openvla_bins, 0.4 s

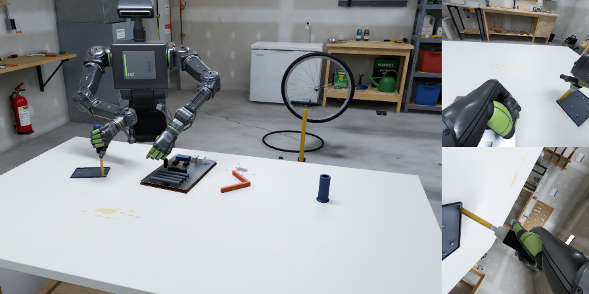R -549 -9 1584, -93 34 -15, 29 41 -86, 0, tips 65 97 77, 21 31 74, 5 29 62, -11 28 58, -27 38 70. L -299 40 1611, -63 67 41, 10 -45 89, 0, tips 21 -44 80, 17 -47 124, 6 -44 74, -10 -40 66, -22 -38 60. Base. Camera 1476, 0 -93 -36

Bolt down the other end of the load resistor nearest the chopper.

128 122 127 128 128 128 1 128 128 128 128 128 128 128 128 128 128 128 128 128 128 128 128 128 128 128 128 128 0 128 128 128 128 128 128 128 128 128 128 128 128 128 128 128 128 128 128
